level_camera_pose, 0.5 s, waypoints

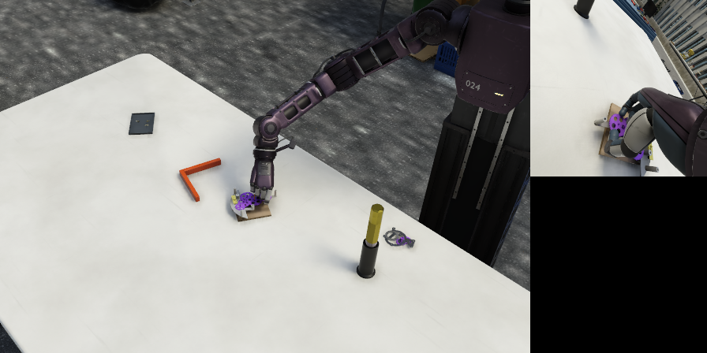R 8 1137 1188, -6 100 4, -3 4 -100, 15, tips 14 20 90, 14 58 91, 5 37 56, -8 35 50, -18 34 45. Base. Camera 1164, 0 66 75, 100 -1 0
R502784547494600504497504400015t500500500i500500500m500500500r500500500l500500500 B500500500

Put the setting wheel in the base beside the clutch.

R502784547494600504497504400024t499495501i499506500m500500506r500498504l500499503
